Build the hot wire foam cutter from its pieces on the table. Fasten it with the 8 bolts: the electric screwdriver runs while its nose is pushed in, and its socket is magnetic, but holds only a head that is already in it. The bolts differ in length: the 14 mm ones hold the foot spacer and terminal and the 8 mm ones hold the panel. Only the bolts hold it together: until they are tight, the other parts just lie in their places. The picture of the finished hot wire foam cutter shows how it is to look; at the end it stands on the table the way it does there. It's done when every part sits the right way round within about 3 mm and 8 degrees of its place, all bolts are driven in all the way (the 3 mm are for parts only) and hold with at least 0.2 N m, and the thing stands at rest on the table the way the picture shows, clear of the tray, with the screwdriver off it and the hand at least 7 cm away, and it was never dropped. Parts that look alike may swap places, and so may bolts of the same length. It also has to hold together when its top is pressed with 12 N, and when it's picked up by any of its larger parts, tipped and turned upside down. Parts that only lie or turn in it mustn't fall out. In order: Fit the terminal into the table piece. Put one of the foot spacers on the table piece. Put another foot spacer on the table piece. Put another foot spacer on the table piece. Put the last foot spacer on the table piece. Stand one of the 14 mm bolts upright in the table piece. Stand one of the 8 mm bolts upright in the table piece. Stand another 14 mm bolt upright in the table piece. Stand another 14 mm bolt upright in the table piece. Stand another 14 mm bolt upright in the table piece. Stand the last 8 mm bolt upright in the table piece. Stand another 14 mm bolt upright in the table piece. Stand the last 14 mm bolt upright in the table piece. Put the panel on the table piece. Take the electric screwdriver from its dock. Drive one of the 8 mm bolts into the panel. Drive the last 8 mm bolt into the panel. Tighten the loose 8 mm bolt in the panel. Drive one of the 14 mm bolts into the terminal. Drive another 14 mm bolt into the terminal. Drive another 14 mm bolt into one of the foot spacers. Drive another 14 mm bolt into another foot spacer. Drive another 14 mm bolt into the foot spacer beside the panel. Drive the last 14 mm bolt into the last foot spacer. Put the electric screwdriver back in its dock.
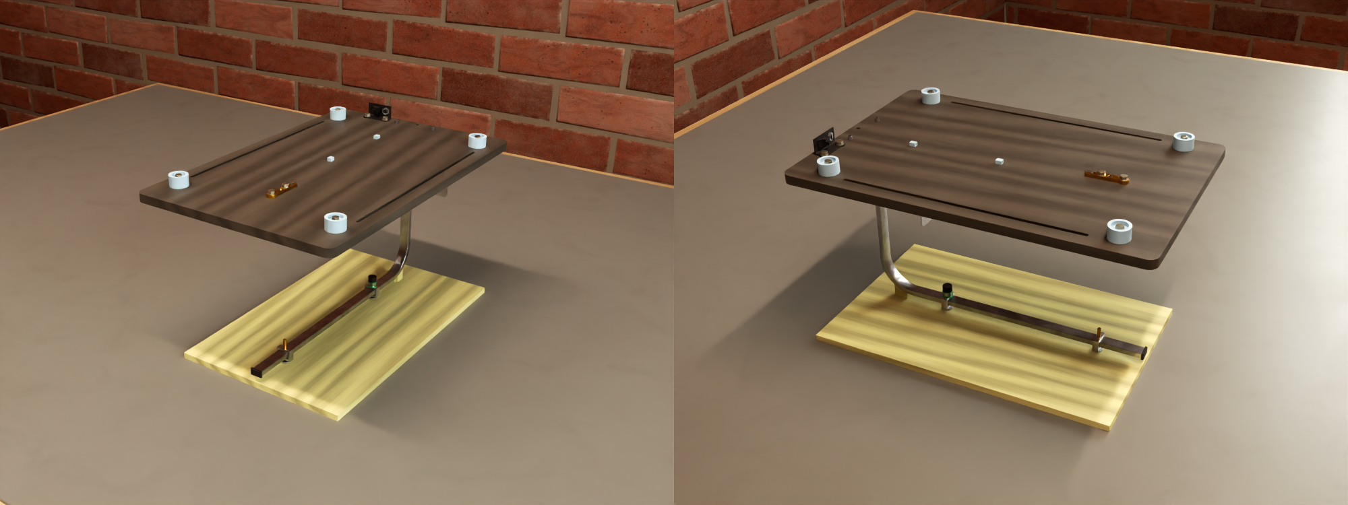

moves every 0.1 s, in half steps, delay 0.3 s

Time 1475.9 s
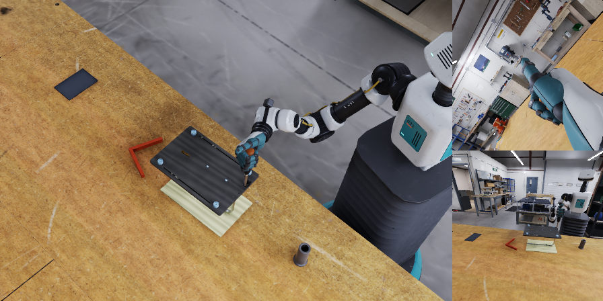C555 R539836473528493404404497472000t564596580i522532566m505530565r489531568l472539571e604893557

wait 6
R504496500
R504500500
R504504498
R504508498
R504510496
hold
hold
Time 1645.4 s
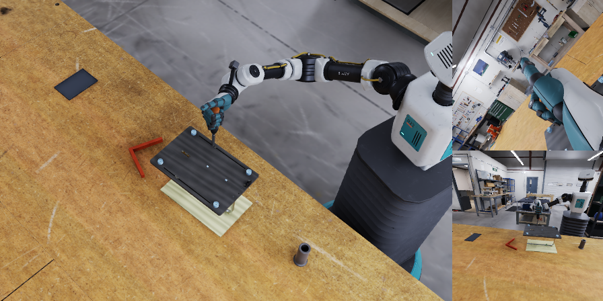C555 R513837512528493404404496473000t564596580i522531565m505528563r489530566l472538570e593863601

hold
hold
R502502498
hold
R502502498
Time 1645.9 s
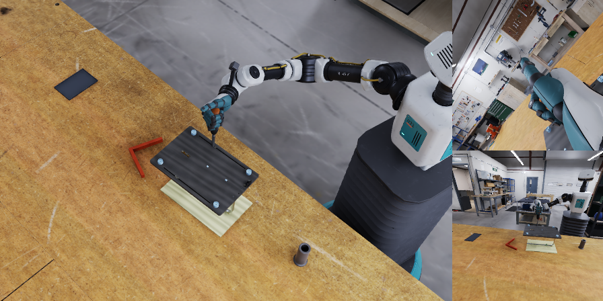C555 R513838511528494404404496473000t564596580i522531565m505528563r489530566l472538570e593863600

hold
hold
hold
hold
hold
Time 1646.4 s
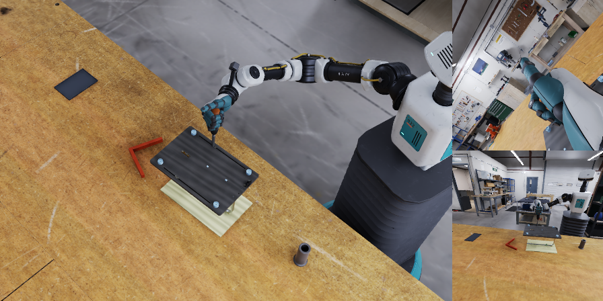C555 R513838511528494404404496473000t564596580i522531565m505528563r489530566l472538570e593863600

hold
R502498500
R502494504
R502488504
R502484502
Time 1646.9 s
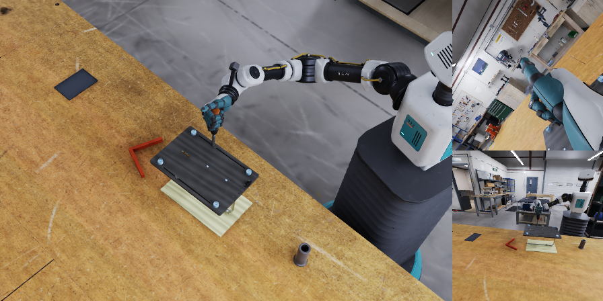C555 R513838511528494404404496473000t564596580i522531565m505528563r489530566l472538570e593863600

R504474500
R506462499
R506464499502500500500
hold
hold
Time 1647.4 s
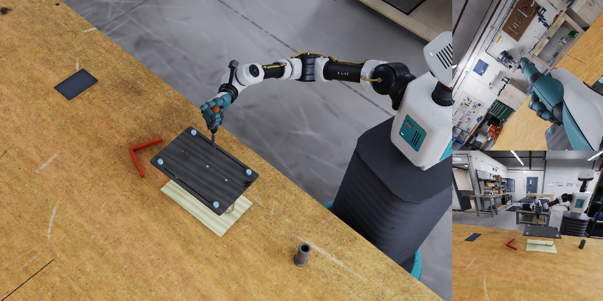C555 R513836512528492404404496473000t564596580i522531565m505528563r489530566l472538570e593862601

hold
hold
hold
hold
hold
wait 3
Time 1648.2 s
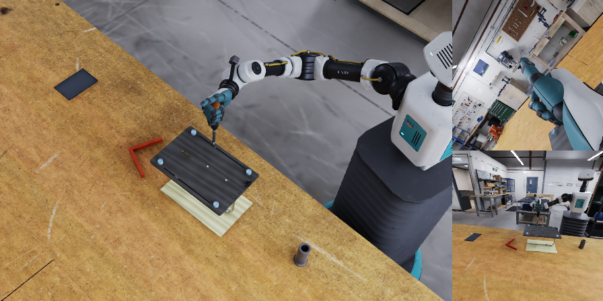C555 R513832512528493404404497473000t564596580i522531565m505528563r489530566l472538570e592860601

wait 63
R502492500
R483474510502506502500
R458452525502516502500
R438452537500524502500
R428468544500528502500
R436490539500526500500
R453504529500520500500
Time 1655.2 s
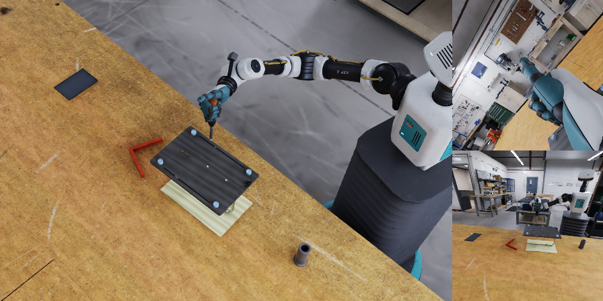C555 R509828514523493403403496477000t564596580i522531565m505528563r489530566l472538570e591860600

R470512517500514500500
R481512512500510500500
R491512507500506500500
R498510502
R502504500
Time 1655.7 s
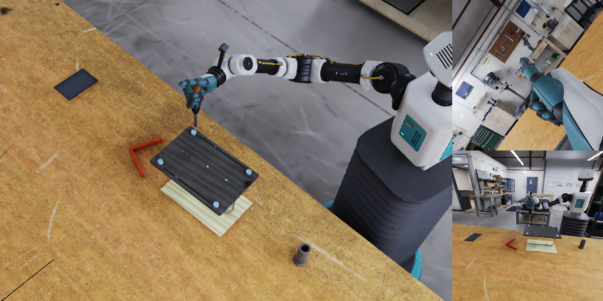C555 R494826523505493400400496495000t564596580i522531565m505528563r489530566l472538570e588860596

hold
hold
hold
hold
hold
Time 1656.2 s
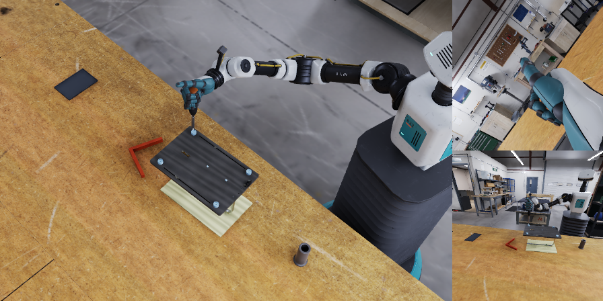C555 R492829524502492400400496498000t564596580i522531565m505528563r489530566l472538570e589861596

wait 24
R506496497
hold
R506500497
R504502498
R504504498
R504502498
R504500500
R504498500
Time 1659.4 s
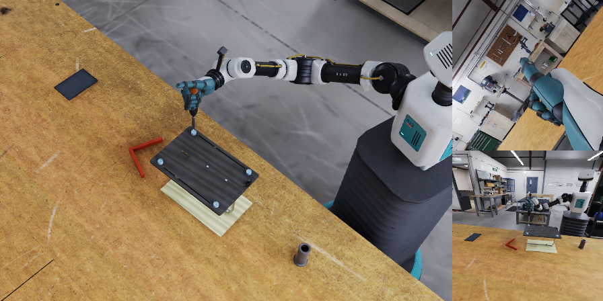C555 R492830524502492400400496498000t564596580i522531565m505528563r489530566l472538570e589861596

R504498500
hold
hold
hold
hold
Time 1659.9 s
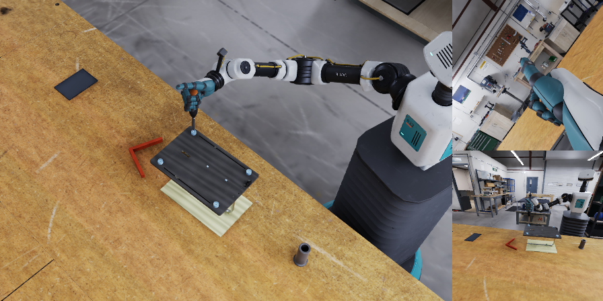C555 R492832524502492400400496498000t564596580i522531565m505528563r489530566l472538570e589862596

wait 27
R506496499
hold
R506498499
hold
hold
R504496498
R504498498
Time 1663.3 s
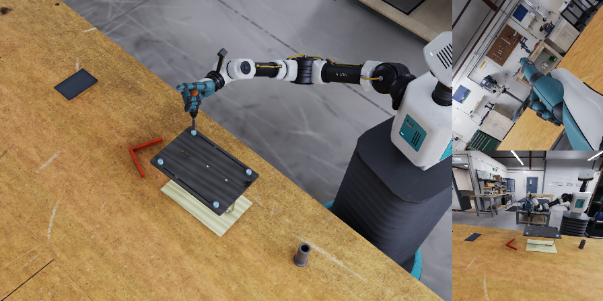C555 R492832524502492400400496498000t564596580i522531565m505528563r489530566l472538570e589862596

hold
R504498500
R504498500
hold
R504496498
hold
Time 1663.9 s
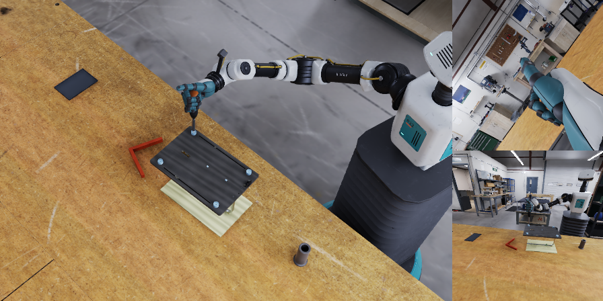C555 R492833524502492400400496498000t564596580i522531565m505528563r489530566l472538570e590862596

R504498498
Rt498501500
R504498500t495502499
R506498499
Rt496502499
R504496498t497501500
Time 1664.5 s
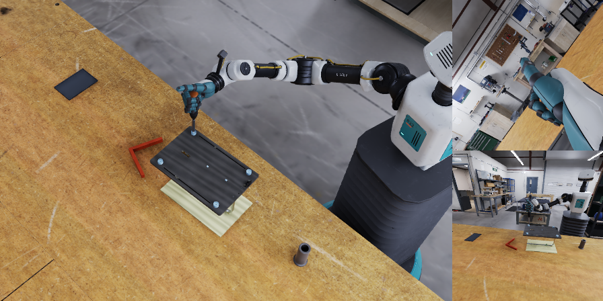C555 R492833524502492400400496498000t564596580i522531565m505528563r489530566l472538570e590862596

R504496498t497502500
R504498498t497501500
hold
R504494498
hold
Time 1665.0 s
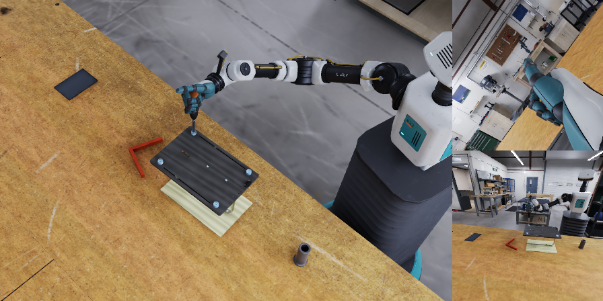C555 R492834524502492400400496498000t558599579i522531565m505528563r489530566l472538570e590862596

hold
R504494500
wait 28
R504496498
R504496496
hold
R504498498
R506498499
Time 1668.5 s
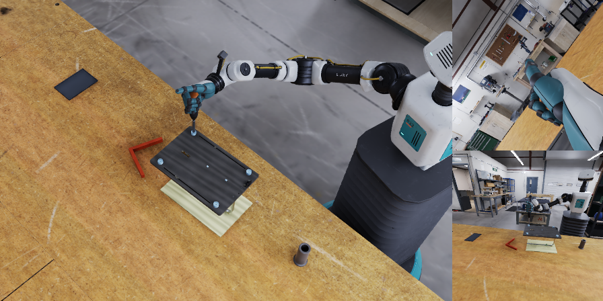C555 R492834523502492400400496498000t556599578i522531565m505528563r489530566l472538570e590862596

R504498502
hold
R500496500
hold
R502496498
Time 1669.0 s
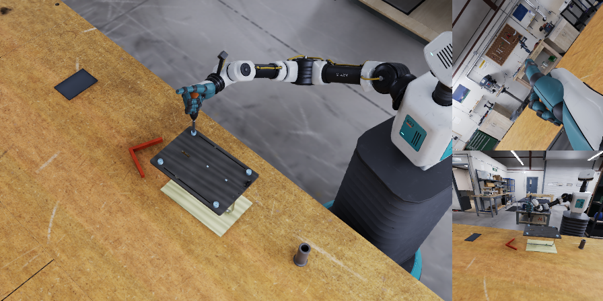C555 R492834523502493400400496498000t556599578i522531565m505528563r489530566l472538570e590863596

R504496496
hold
R506496497
R508494499
R506494501
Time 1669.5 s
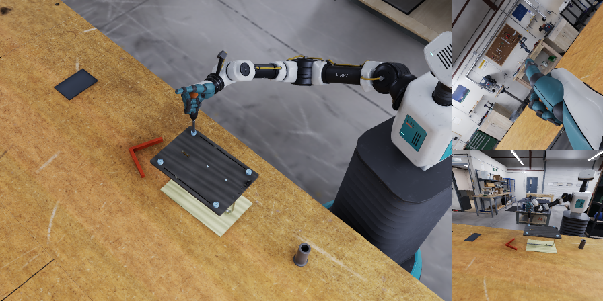C555 R492834523502493400400496498000t556599578i522531565m505528563r489530566l472538570e590863596

hold
R502494502
R500496500
R500496498
hold
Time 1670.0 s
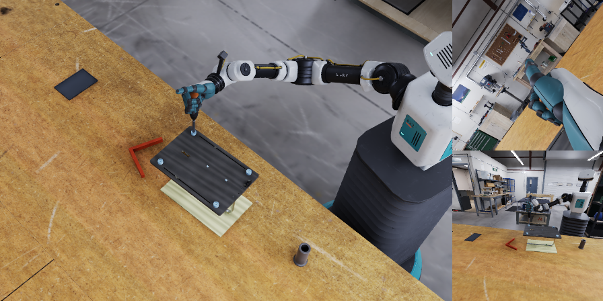C555 R492834523503492400400496498000t556599578i522531565m505528563r489530566l472538570e590862596

hold
hold
hold
hold
hold
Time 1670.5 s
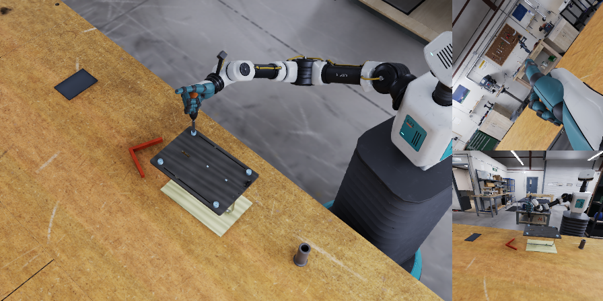C555 R492834523502492400400496498000t556599578i522531565m505528563r489530566l472538570e590863596

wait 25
R504494498
hold
hold
R506494499
R506496499
hold
R502496498
R502496496
R504496496
R506496497
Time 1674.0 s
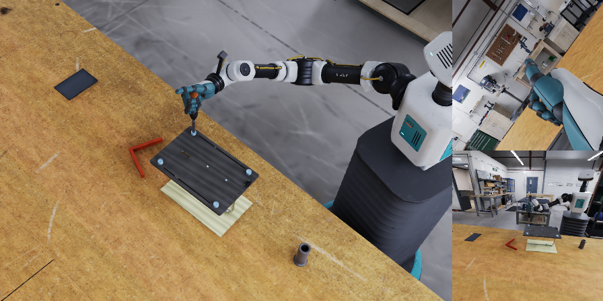C555 R492834523502492400400496498000t556599578i522531565m505528563r489530566l472538570e590863596

hold
R506496499
R504496502
hold
R502496500
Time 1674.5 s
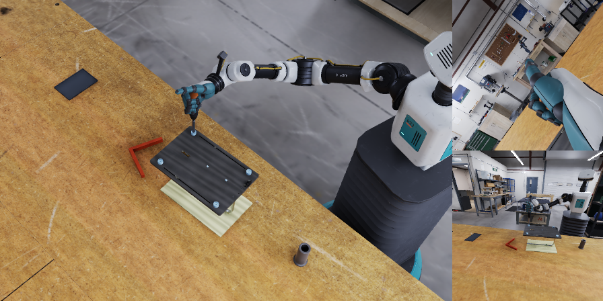C555 R492834523502493400400496498000t556599578i522531565m505528563r489530566l472538570e590863596

R500496498
hold
R502496496
R506494495
hold
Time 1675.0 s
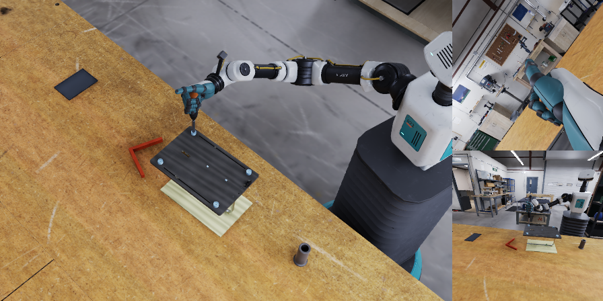C555 R492834523502492400400496498000t556599578i522531565m505528563r489530566l472538570e590863596

R508494499
hold
hold
R506496499
hold
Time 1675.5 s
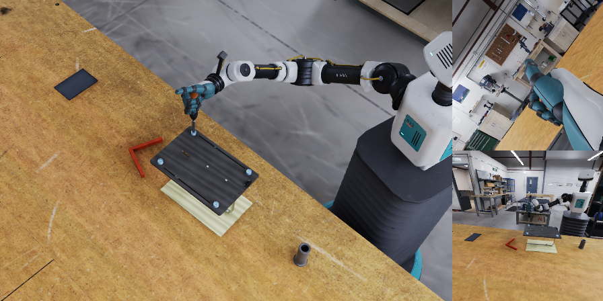C555 R492834523502493400400496498000t556599578i522531565m505528563r489530566l472538570e590863596

hold
hold
hold
hold
hold
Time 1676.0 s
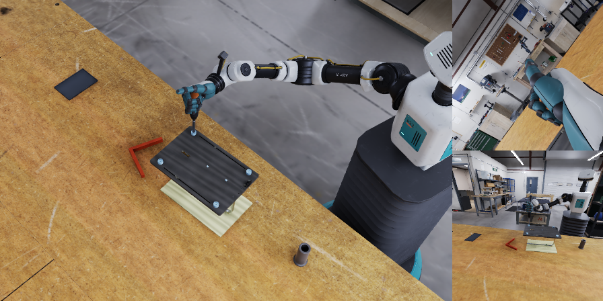C555 R492834523503493400400495498000t556599578i522531565m505528563r489530566l472538570e590863596

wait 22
R502498498
R500502498
hold
R502502498
R502502498
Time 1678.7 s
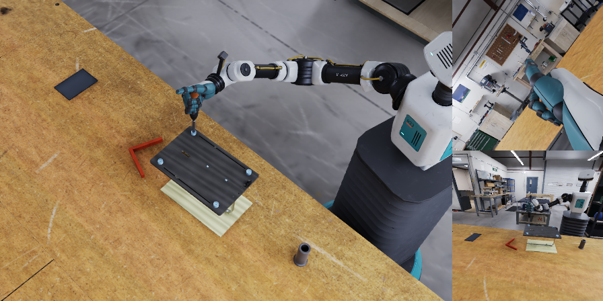C555 R492834523503493400400495498000t556599578i522531565m505528563r489530566l472538570e590863596

R504504496
hold
hold
R502502498
R502504498
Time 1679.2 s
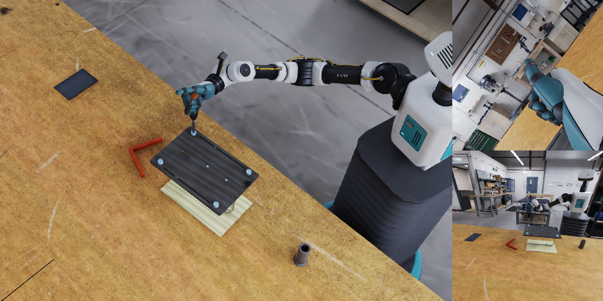C555 R492835523502493400400496498000t556599578i522531565m505528563r489530566l472538570e590863595

hold
hold
hold
hold
hold
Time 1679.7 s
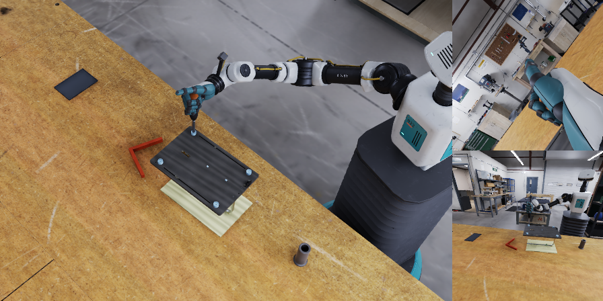C555 R492835523502493400400496498000t556599578i522531565m505528563r489530566l472538570e590863595

R504504498
hold
hold
hold
hold
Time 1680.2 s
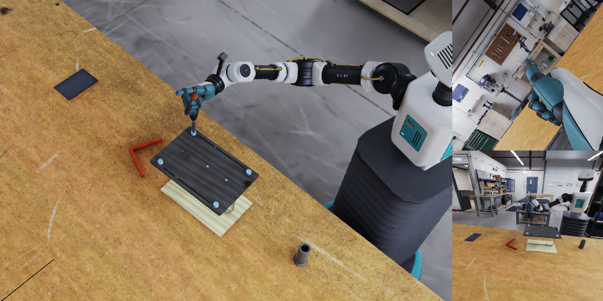C555 R492835523502493400400496498000t556599578i522531565m505528563r489530566l472538570e590863595

hold
hold
R502502498
hold
hold
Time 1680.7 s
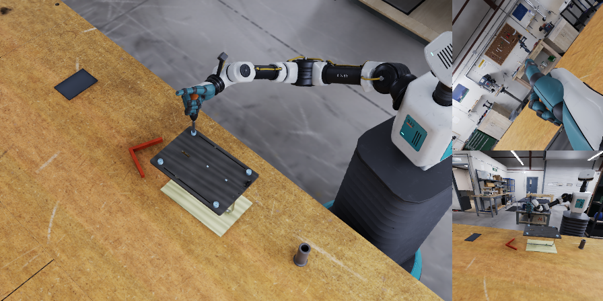C555 R492835523502494400400495498000t556599578i522531565m505528563r489530566l472538570e590863595

hold
hold
R504504498
hold
hold
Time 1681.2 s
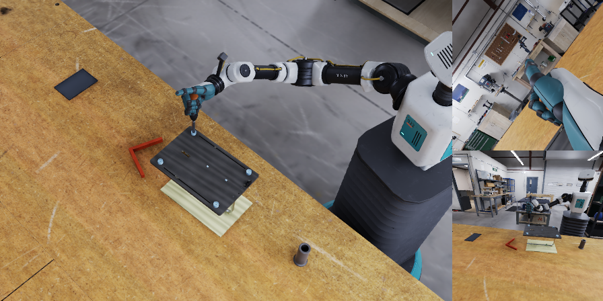C555 R492836523502493400400496498000t556599578i522531565m505528563r489530566l472538570e590863595

hold
hold
R502504498
hold
hold
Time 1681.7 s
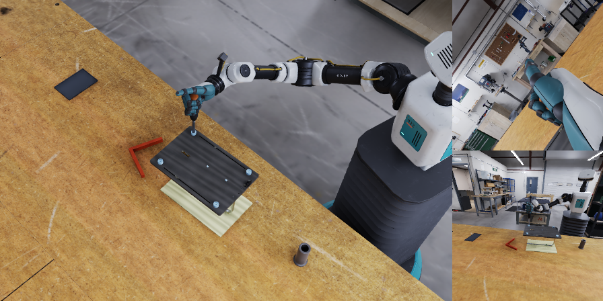C555 R492836523502493400400495498000t556599578i522531565m505528563r489530566l472538570e590863595

hold
hold
hold
R504504498
hold
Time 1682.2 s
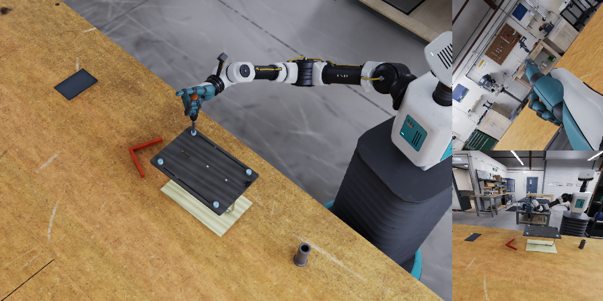C555 R492836523502493400400496498000t556599578i522531565m505528563r489530566l472538570e590863595

hold
hold
hold
R502504498
hold
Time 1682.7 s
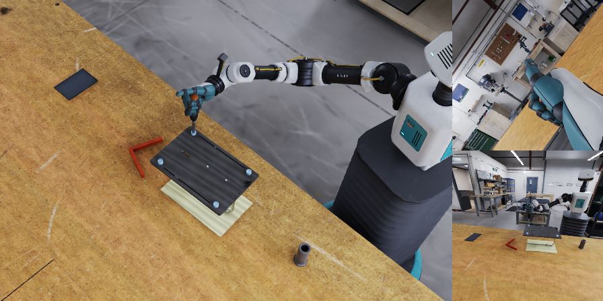C555 R492836523502494400400495498000t556599578i522531565m505528563r489530566l472538570e590863595

hold
Rt503499500l500500498
Rt506498501
Rt507497501
hold
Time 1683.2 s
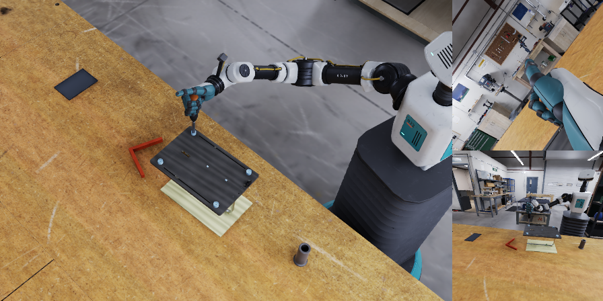C555 R492836523503493400400496498000t556599578i522531565m505528562r489529566l472537570e590863595

R502504498t503498500
hold
hold
R504504498t499501500
Rt495503499
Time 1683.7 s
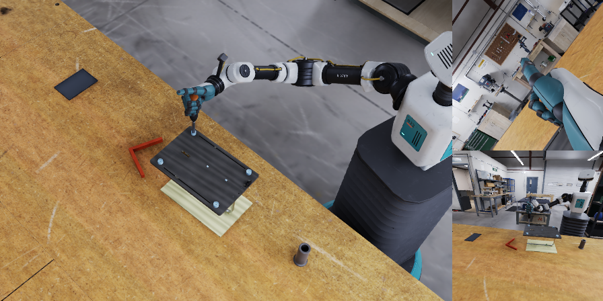C555 R492837523502493400400495498000t564596579i522531565m505528562r489529566l472537570e590864595

Rt493503499
R502504498
hold
hold
hold
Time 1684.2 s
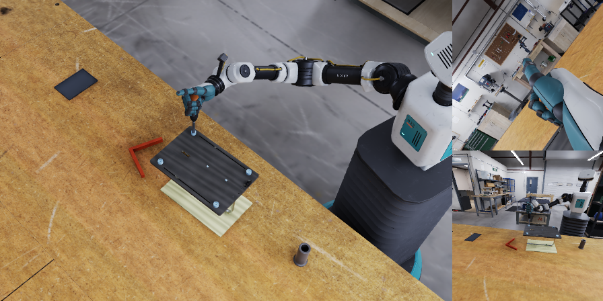C555 R492837523502494400400495498000t559598579i522531565m505528562r489529566l472537570e590864595

R502502498
R502496498
R504492500498498498500
R504490502498496500500
R506492501498496500500
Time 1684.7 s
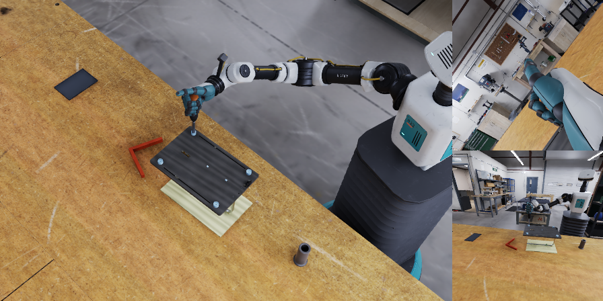C555 R492837523502494400400495498000t557598578i522531565m505528562r489529566l472537570e590864595

hold
hold
R504494500
hold
hold
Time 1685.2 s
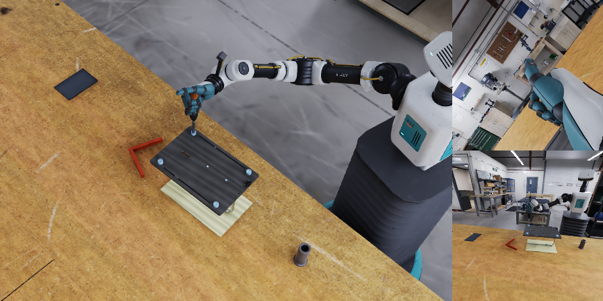C555 R492836523504493400400496496000t557598578i522531565m505528562r489529566l472537570e590862596

hold
hold
R504492500
R502492500
hold
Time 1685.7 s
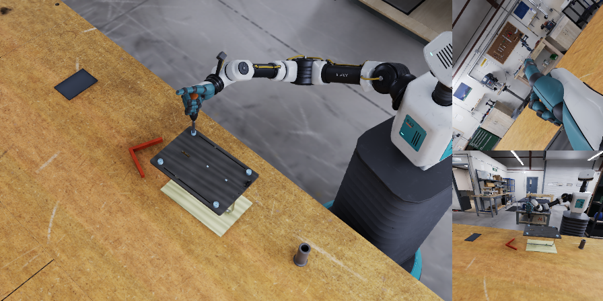C555 R492835523505492400400496496000t557598578i522531565m505528562r489529566l472537570e590862596

R504490500
hold
Rt499501500
R504492500
hold
